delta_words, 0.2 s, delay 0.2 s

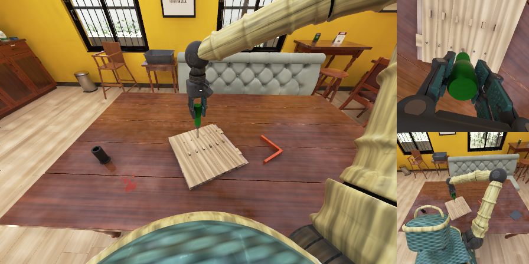R -4 354 508, 0 100 0, -94 0 -33, 36. Base. Camera 549, 0 69 72, 100 0 0

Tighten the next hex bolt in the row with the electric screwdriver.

R right 1 down 3 tipaway 0 close 36 B500500500
